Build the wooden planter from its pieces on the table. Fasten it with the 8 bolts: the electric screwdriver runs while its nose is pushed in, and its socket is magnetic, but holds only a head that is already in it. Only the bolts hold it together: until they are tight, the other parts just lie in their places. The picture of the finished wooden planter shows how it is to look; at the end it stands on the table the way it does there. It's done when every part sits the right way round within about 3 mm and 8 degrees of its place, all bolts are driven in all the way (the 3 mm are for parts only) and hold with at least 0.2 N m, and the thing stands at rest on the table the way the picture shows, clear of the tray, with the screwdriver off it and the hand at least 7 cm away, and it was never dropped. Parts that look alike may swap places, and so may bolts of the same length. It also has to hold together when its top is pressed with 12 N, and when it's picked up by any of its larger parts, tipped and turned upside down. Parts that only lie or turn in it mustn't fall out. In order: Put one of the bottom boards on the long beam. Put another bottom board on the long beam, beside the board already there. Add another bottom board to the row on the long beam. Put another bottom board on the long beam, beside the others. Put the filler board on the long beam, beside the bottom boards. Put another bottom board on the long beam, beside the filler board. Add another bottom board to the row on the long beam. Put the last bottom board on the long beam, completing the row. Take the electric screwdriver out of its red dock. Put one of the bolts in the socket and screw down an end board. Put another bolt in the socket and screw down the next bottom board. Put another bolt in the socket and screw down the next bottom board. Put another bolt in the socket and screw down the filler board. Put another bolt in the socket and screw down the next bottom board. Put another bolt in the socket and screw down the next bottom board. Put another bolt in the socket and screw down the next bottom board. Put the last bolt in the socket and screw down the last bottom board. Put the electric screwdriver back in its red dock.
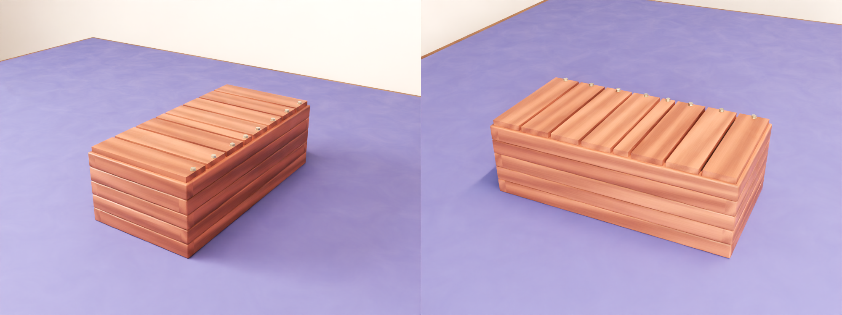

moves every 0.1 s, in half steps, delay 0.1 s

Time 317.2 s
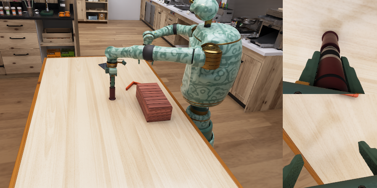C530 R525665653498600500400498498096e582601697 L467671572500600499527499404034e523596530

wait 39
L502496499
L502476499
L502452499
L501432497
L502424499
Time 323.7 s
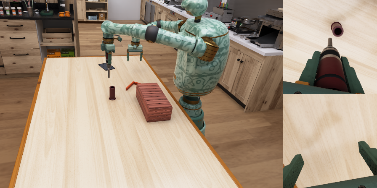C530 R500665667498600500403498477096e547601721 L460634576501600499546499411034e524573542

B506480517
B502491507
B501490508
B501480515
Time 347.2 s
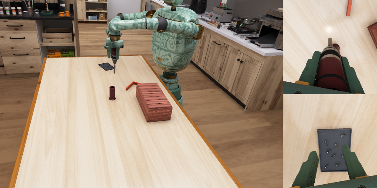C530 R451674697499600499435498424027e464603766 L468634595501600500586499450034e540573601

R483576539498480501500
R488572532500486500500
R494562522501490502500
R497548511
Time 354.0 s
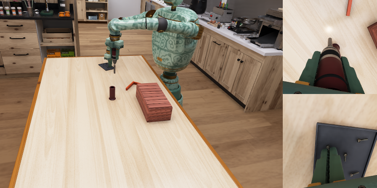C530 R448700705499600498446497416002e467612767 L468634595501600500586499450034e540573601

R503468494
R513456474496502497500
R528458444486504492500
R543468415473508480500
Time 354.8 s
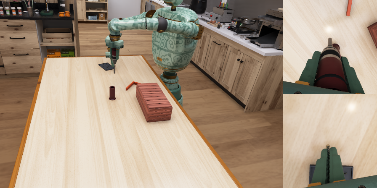C530 R460688679520592465435486425002e467616763 L468634595501600500586499450034e540573601

R554474391448516455500
R555472392447514454500
R553472393448512451500
R552474394450512450500
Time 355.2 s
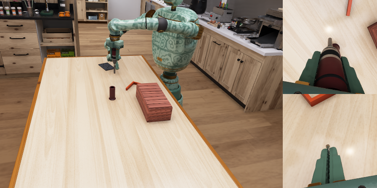C530 R471683658538567436424484437002e470625759 L468634595501600500586499450034e540573601

R550474395451510452500
R551472397451508452500
R549470402455506454500
R543476415466504464500
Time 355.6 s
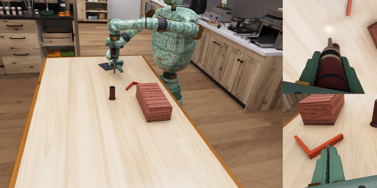C530 R482676633551519416415494447002e482646740 L468634595501600500586499450034e540573601

R534484436480502479500
R521490459491502491500
R509498484
R503500496
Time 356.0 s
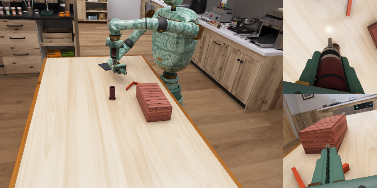C530 R488673622551501414414499449002e486650731 L468634594501600500586499450034e540573601

hold
hold
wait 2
L507496508500490500500
L513496520500474500500
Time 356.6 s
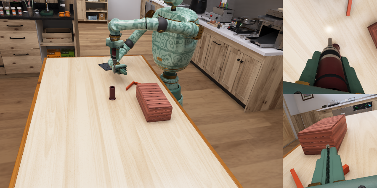C530 R488673621551501414414499449002e486651731 L468634595501600500586499450034e540574601

L521496530500452500500
R503498501 L523496530500432500500
L523496530500420500500
L523496529500416500500
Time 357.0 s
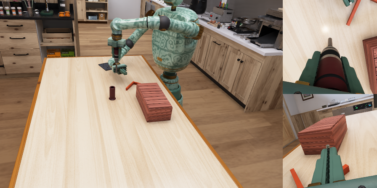C530 R488673621551501414414499449002e486651731 L471634599501600500598499481033e544569597

L523494529500414500500
L522494531502412499500
L521496530502412499500
L521496530500412500500
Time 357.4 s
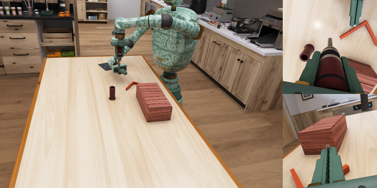C530 R488673621551501414414499449002e486651731 L475634605501600501591499542033e547566594

L523498529500412500500
L523498530500412500500
L522496531500414500500
L522496531500412500500
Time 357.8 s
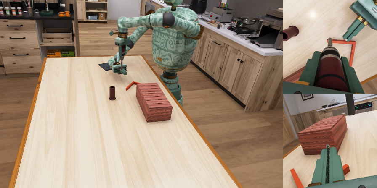C530 R488673621551501414414499449002e486651731 L480634610500600501547499588033e549564592

L521496530500412500500
L522498527500412500500
L523500529500416500500
L524504535500424500500e502488504
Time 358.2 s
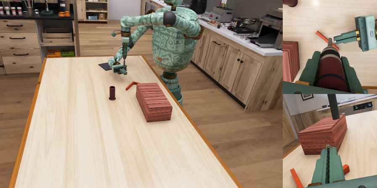C530 R488673621551501414414499449002e486651731 L485634616499600501485499599033e551562591

L522512531500446500500
L517524523502472499500
L510526510
hold
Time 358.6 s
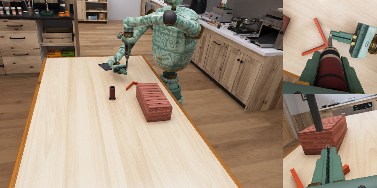C530 R488673621551501414414499449002e487650731 L489637623499600501447499585034e551561591

L501500502
hold
hold
hold
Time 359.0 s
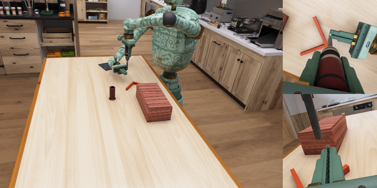C530 R488673621551501414414499449002e487650731 L490639623499600502447498584034e551562591

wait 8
L498502496
L491512491
L489520492
L493518495
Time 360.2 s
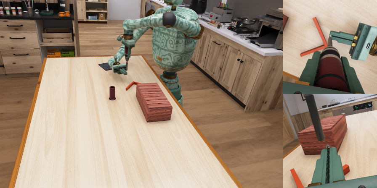C530 R488673621551501414414499449002e487650731 L489640622499600502447498585034e550563591

L499512498
L500508500
L502508499
L502508499
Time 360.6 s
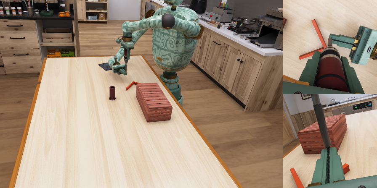C530 R488674621551501414414499449003e487650731 L488643621499600502447498585034e549565591

L504506500
L504504503
hold
R500494500497500499497 L500502504
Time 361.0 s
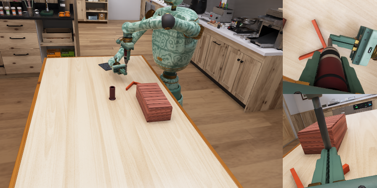C530 R488674621551501414414499449002e486650731 L488644621499600502447498585034e549566591

hold
R502496499499500498500 L499504503
R502496499499500498507 L498504501
L500504500
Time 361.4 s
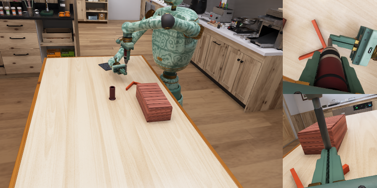C530 R488674621551501414414499449001e487650731 L488645622500600501447499585034e549566592

L502504499
hold
L503504501
L503506501
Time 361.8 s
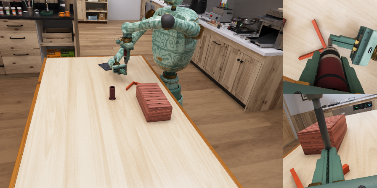C530 R488674621551501414414499449002e487650731 L488645621500600502447498584034e549566591

hold
L502504504
R501494502497500499507
hold
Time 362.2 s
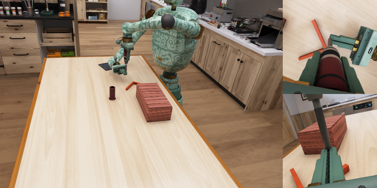C530 R488674621551501414414499449003e487650731 L488645621499600502446498584034e549566591

L501502502
L502498499
L503498501
L501500502
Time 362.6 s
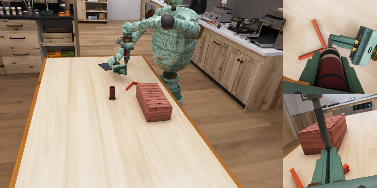C530 R488673621551500414414499449003e487650731 L488644622499600502447498584034e549566591

hold
R502498499500500500500
hold
hold
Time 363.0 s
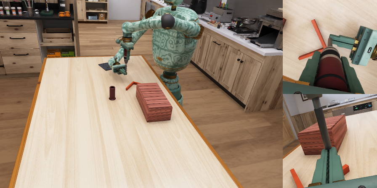C530 R488673621551500414414499449002e487650731 L487644622499600502447498584034e549566592

R501496502
hold
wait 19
R502496499500500500516
hold
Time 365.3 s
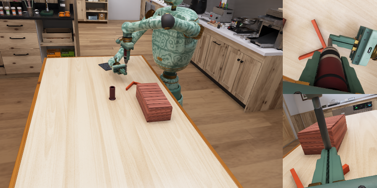C530 R488673621551501414414499449002e487650731 L488644622499600502447498585034e549566592

hold
hold
L503494501
L502488499
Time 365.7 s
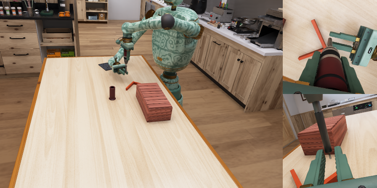C530 R488673621551501414414499449018e486650731 L488645622499600502447498585034e549566591

R498500505 L502480499
R489502522 L505468493
R477502542 L512458484500496500500
R465506565512500500500 L530462459500478500500
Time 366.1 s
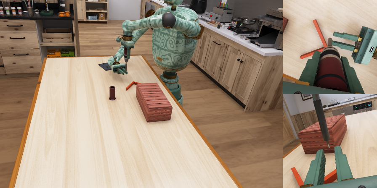C530 R486673624551501414414499449018e486650732 L488640620499600502446498584034e550564591

R459510579526500502503 L543474433499458498500
R453518589546502505500 L554484416499442498500
R450522593560506506497 L555490413499436498500
R448524601569510506500 L559492411500432500500
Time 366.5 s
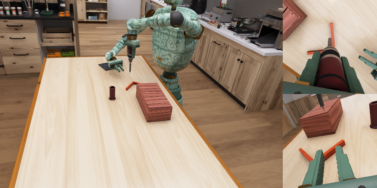C530 R477677641549523416413510452021e480643746 L498636606499600501422499563033e560560583

R449524603570512507497 L557492412500434500500
R446522605569516510497 L556498415499440498500
R445520603568520513497 L548506426499452498500e553498476
R442520607569524515497 L534518450499470498500
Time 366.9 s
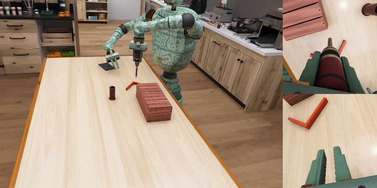C530 R466682663538564433408525471013e471625761 L509635588499600501402499522034e575559573

R440520608568526515497 L518524474
R440518608562526518500 L506514490
R441516609563528523500
R441514609562530526500
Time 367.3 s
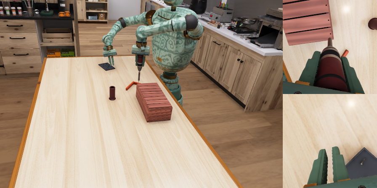C530 R452687689516594470402518505010e468611769 L513639583499600500401499513034e579561571

R442514607557530526500 L501498502
R450520596541524521500
R455526581526514515500
R473532551513506507500
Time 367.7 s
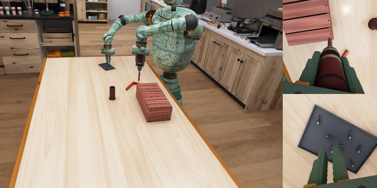C530 R442690707500600496403500524010e468608771 L513639583499600500401499513034e579561571

R490534524
R498522505501500502500
hold
R500500500
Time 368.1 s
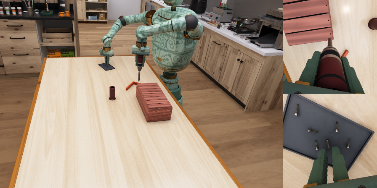C530 R439696712498600500403498526010e468609771 L513639583499600500401499513034e579561571

hold
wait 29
R501504497 L500498496
R501510493 L500502487
R501514493500502500500 L500504484
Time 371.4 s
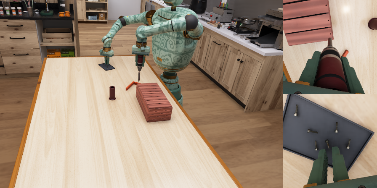C530 R439696712497600500403497526010e468609771 L512639582499600500401499513034e579561571

R500514496e496502489
R499510498 L502500499
L501502502
L501506502
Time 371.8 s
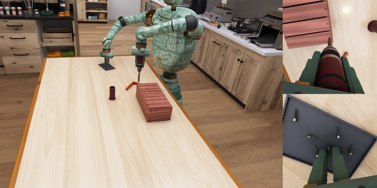C530 R439699710497600500404497527010e467610769 L512640580499600500401499513034e579561570

L500506500
L500506500
L500506500
L503506501
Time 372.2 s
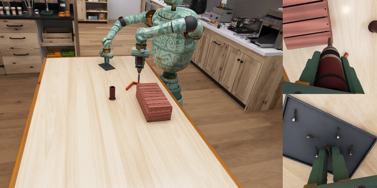C530 R439700711497600500404497527010e467610769 L512642580499600500401499514034e579563570

L503504501
hold
hold
hold
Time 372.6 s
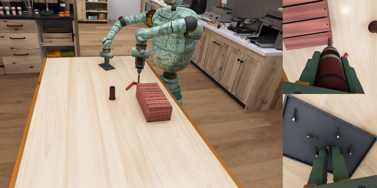C530 R439700711497600500404497527010e467610769 L512643580499600500401499513034e579563570

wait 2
R501498502500500500497
R501498502500500500507
R500498500500500500497
R502500499500500500497
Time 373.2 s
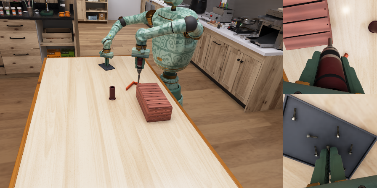C530 R439699711497600500404497527007e467610769 L512643580499600500401499513034e579563570

hold
hold
hold
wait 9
R501490497 L503502501
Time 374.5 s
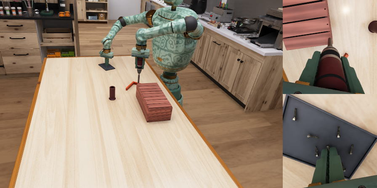C530 R439699711497600500404497527002e468610769 L512643580499600500401499513034e579563570

R503470494 L505502502
R513456477496498497500 L507500501
R530460447490492494500 L508500502
R545470419479486486500
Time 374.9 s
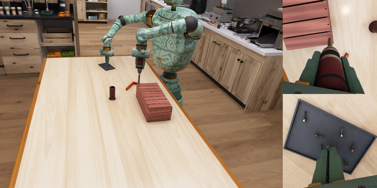C530 R441693707499600498403499526002e467608770 L513643580499600500401499513034e579563570

R553478401463478479500 L498500505
R557482396451472477500 L495498507
R561484394444470476500 L493496504
R558482398440472478500 L496496500
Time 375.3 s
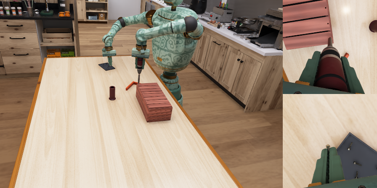C530 R454688683518593468402520503002e467613765 L512643581500600500401500513034e578563570

R559480395439472481500 L499498498
R559478395437474484500 L502498499
R559476395436478487500 L504498498
R558476398434480488500 L504498498
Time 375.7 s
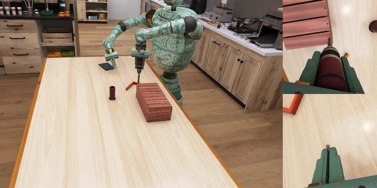C530 R466684661537569437407526473002e469623760 L512644581500600500401499513034e578563570

R558474398434482488500
R557474400433486491500
R554474402433490493500
R553476405435494494500
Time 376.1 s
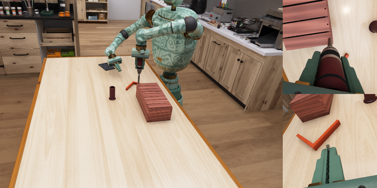C530 R477679643548536420413516454002e474635752 L512644580499600500401499513034e579563570

R552476408440496494500
R546480418454500495500
R535486440474500498500
R521492463488500500500
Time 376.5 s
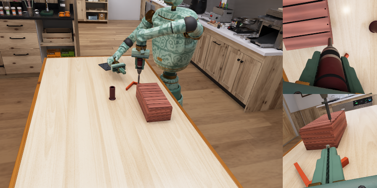C530 R487674623552501414414500448002e486650732 L512644580499600500401499513034e579563570

R510496485
R503500496500502500500
hold
hold
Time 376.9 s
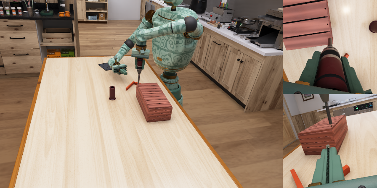C530 R488673621551500414414499449002e487651731 L512644580499600500401499513034e579563570

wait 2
L502500499
L502504499
L501508502
L501508502
L501506502
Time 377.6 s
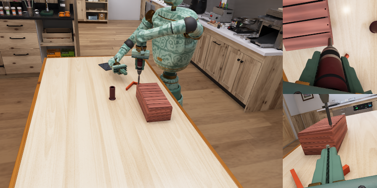C530 R488673621551500414414499449002e487651731 L512645580499600501401499513034e578564570

L500508500
L500510500
hold
hold
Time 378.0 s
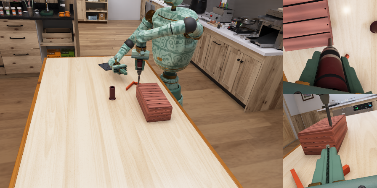C530 R488673621551500414414499449002e487651731 L512646580500600500401500513034e578564570

hold
L502506499
L502508499
hold
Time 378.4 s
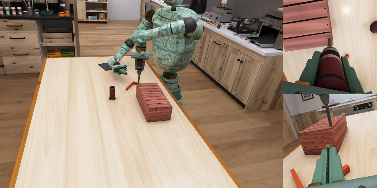C530 R488673621551500414414499449002e487651731 L512646580499600500401499513034e578565570

hold
L500506500
hold
hold
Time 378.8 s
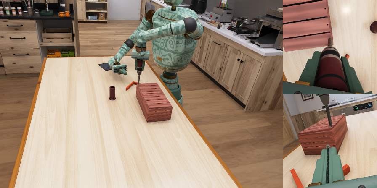C530 R488673621551500414414499449002e487651731 L512646580499600500401499513034e578565570

hold
hold
hold
L502508499
